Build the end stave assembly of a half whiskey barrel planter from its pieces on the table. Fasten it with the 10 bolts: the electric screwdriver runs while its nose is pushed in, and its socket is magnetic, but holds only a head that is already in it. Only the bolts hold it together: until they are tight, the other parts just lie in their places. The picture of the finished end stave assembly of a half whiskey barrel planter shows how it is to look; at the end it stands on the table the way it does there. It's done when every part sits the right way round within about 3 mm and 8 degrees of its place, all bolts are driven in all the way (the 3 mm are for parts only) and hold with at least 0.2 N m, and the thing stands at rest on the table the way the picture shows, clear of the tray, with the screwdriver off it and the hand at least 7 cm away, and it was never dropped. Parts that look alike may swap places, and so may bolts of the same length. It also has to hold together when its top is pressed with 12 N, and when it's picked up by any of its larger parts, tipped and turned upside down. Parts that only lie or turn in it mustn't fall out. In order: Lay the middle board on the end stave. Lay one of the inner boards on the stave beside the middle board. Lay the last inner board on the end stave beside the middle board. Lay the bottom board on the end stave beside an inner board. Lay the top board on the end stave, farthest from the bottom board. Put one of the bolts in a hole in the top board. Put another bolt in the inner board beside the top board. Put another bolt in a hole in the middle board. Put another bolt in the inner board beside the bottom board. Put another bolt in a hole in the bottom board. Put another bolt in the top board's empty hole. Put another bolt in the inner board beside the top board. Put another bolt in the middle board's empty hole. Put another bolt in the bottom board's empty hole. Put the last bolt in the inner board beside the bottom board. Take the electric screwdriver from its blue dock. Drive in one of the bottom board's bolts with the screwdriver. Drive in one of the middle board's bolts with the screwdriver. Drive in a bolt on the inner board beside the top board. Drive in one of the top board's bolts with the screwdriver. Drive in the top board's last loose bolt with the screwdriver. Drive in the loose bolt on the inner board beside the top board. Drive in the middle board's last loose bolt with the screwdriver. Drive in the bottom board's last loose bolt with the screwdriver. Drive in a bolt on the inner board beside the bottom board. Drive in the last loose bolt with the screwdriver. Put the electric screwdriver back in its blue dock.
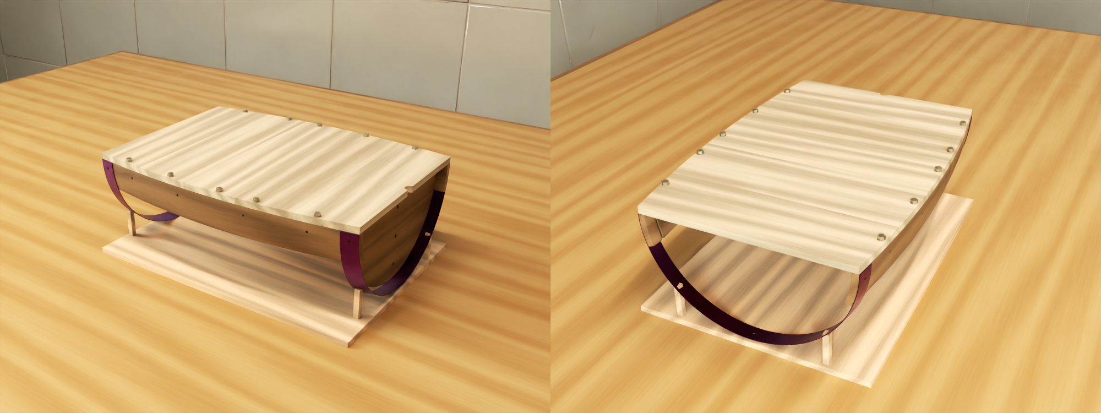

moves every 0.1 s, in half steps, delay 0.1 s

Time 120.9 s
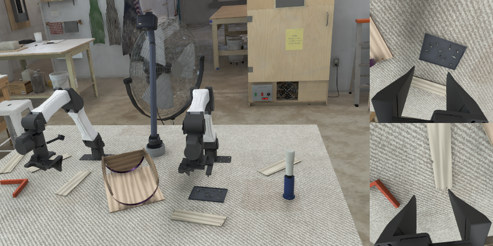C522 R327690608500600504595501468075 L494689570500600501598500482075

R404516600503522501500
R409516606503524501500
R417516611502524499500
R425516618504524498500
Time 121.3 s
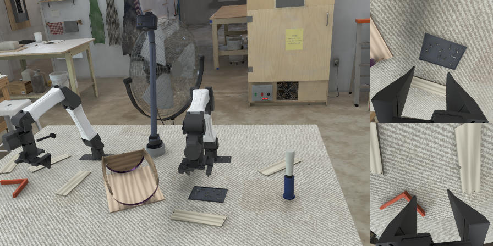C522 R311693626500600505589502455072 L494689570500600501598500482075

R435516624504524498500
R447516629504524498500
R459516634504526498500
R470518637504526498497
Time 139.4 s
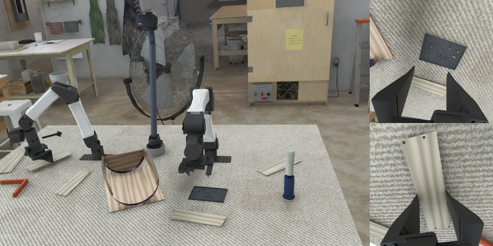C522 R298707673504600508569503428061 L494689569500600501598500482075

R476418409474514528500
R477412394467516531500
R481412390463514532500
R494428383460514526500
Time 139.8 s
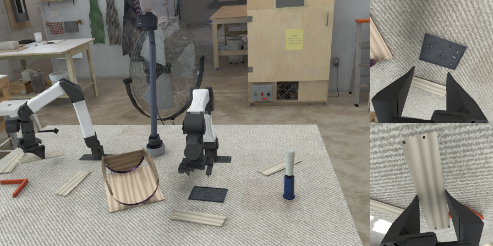C522 R294695657487599493563502422061 L494689569500600501598500482075

R500450375456512524500
R506466365450510520500
R510472358447508520500
R519472358442506515500
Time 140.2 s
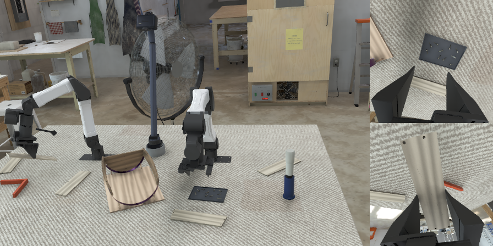C522 R294687636473591469558489419061 L494689570500600501598500482075

R529468359442502511500
R544460367439500506500 L485496497498502505500
R556450372439496501500 L464492492497504511500
R569442383441492496500 L435486490494508522500
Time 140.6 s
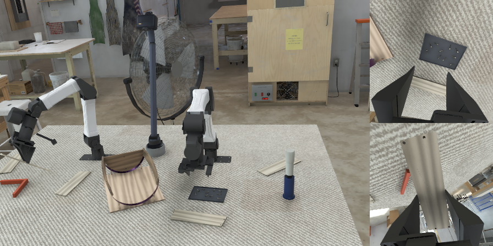C522 R299682613467574441557466425061 L493689569498600501598502481075

R578438392442488493500 L407482489492512532500
R590434401442484490500 L383476493492516541500
R598430408444480489500 L366466500493518545500
R604424423447476486500 L361456507494520549500
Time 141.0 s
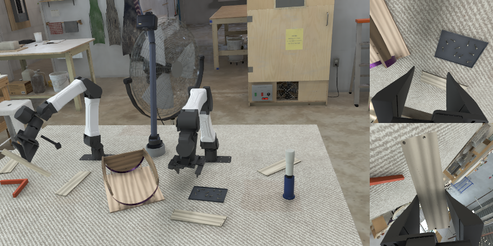C522 R312673594475552418560442445061 L477685568479598498595519474075

R608422435448474483500 L359448517497522549497
R615422452451470481500 L366442525497524549500
R622422466453468480500 L369436532499526548500
R627422483456464478500 L374432541501528547500
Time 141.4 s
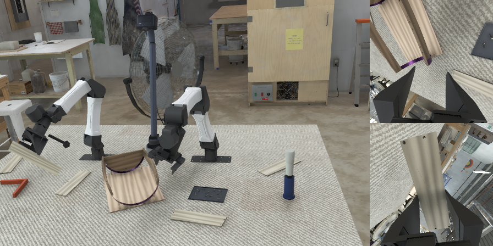C522 R331661584493528404558423474061 L453676571452588500581544461072

R629424498458462477500 L378426548502530549500
R629428512461460478500 L384422558502532549500
R628432526464458476500 L392420565505532547500
R627436541467456477500 L400416572507534546500
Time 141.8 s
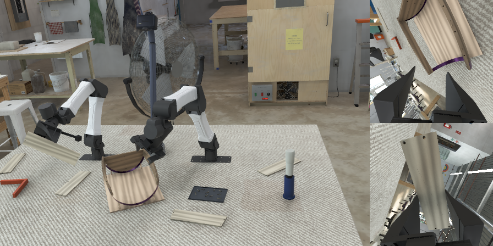C522 R352650583517505402549413504061 L433664580430571511557565450072

R626440552470454478500 L409410579508536548500
R623446563473452480500 L419410585510538547500
R618450575476450481500 L429412591510540544497
R611456583479450482500 L442414590510538540500
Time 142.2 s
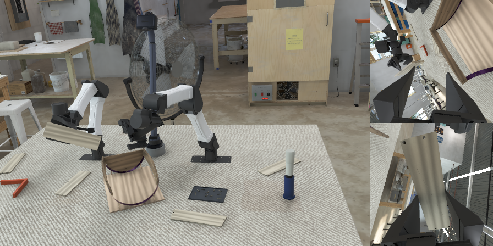C522 R373641591542486410533410530061 L418649593418548531526579444072

R603464590480452484500 L453420585508536536500
R587472585483458486500 L466438571508528527500
R571480577487464489500 L472456558507522521500
R551484561489472492500 L471476543
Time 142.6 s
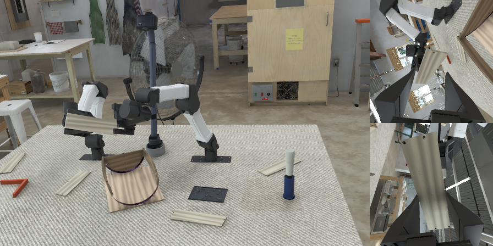C522 R390635605562473427514412545061 L410637607418530549499584446069

R535488547493480495500 L468490533
R519492531 L470496528500502504500
L472498524
L482498517
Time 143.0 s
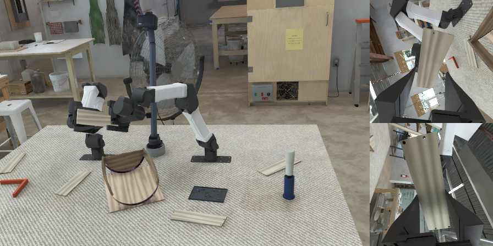C522 R395634612569469435506413548061 L405636612419526552494585447069

R503496505497498499500 L490498510
hold
hold
hold
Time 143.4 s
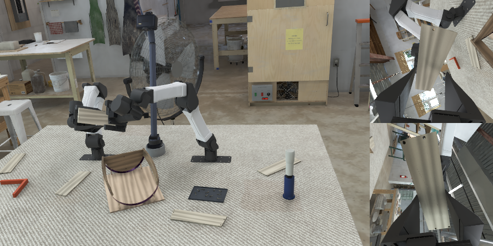C522 R396634613569468435506413549061 L403636613419526552493585447069

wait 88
L498496505
L489494513499500503500
L483494518497500504500
L480496518497500504500
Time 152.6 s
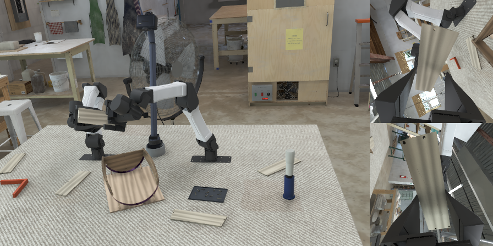C522 R396634613569468435506413549061 L401635615418525552492584447069

L483498514
L485500510
L491498509
hold
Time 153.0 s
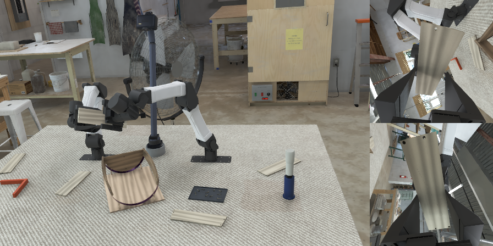C522 R396634613569468435506413549061 L399636617418525552492584447069

L498496505
hold
hold
hold
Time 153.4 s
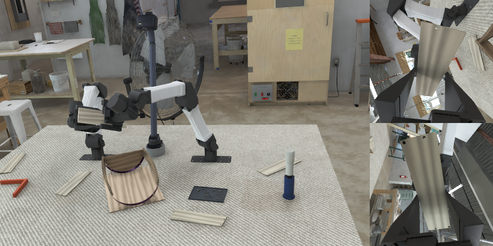C522 R396634613569468435506413549061 L398636617418525552492584447069

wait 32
L504496498
L506494494499500503495
hold
R501498502 L504494498500500500495
hold
L504496498500500500495
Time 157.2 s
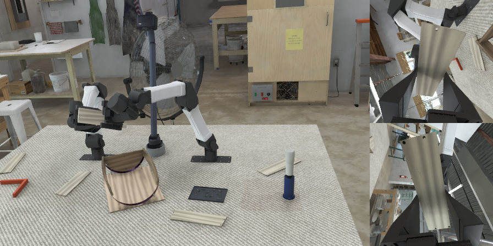C522 R396634613569468435506413549061 L399636616418525552491584447061

hold
L502496499500500500495
hold
L504496498
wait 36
R501498502500500500514
R499498498
R497498495500502500500
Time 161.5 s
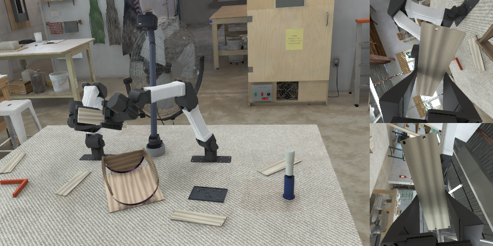C522 R396634613569468435506413549075 L399636616418525552491584447061

hold
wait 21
R496498500
R489504508
R478512519
